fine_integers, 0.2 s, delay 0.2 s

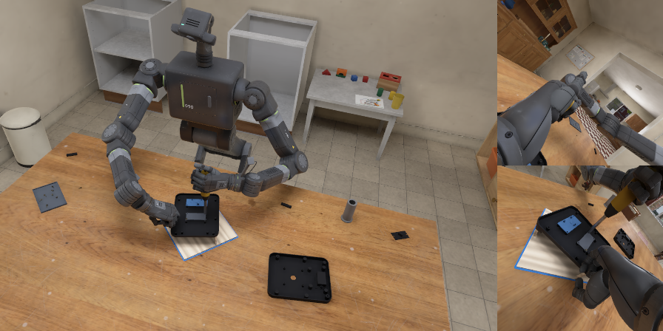R 511 41 59, 0 0 -100, -51 86 0, 4, tips 17 33 106, 18 60 108, 6 44 74, -10 40 66, -21 39 60. L 396 102 261, -26 -96 11, -95 24 -20, 0, tips 66 -95 79, 22 -43 78, 5 -39 76, -11 -40 76, -29 -46 75. Base. Camera 1317 509 1126, -75 -17 -65, -28 96 7
51120,4101,5877,-8248,30301,51,373,1721,3333,10614,1797,6037,10818,621,4374,7406,-989,4032,6585,-2106,3882,5977,39593,10169,26061,8272,-13537,12084,0,6649,-9458,7942,2164,-4305,7840,474,-3939,7634,-1115,-3970,7557,-2883,-4604,7474,0,0,0

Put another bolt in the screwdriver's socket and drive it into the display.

51083,4053,5617,-8270,30302,-12,542,1727,3281,10674,1697,6327,10985,615,4377,7418,-991,4036,6582,-2087,3882,5991,39669,10149,25637,8301,-13401,12083,0,6480,-9570,8004,2177,-4273,7414,468,-3979,7076,-1129,-4054,7104,-2890,-4555,7289,6,22,0
